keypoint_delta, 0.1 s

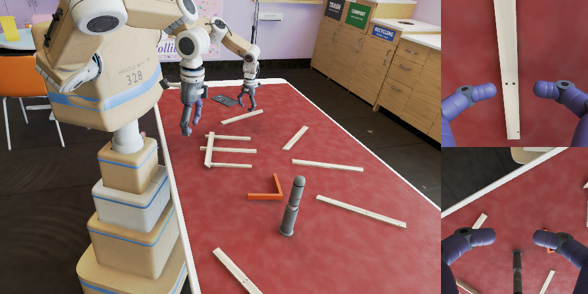R -54 419 707, 0 100 0, 25 0 97, 38, tips 0 -27 130, 0 27 130. L 181 707 1437, 0 100 0, 59 0 -81, 38, tips 0 28 130, 0 -27 130. Base. Camera 758, 3 56 83, 100 -6 0

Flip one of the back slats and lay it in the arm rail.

R500500500499500496501500505t500500500i500500500 L492527504505500494500501501t500500500i500500500 B500500500
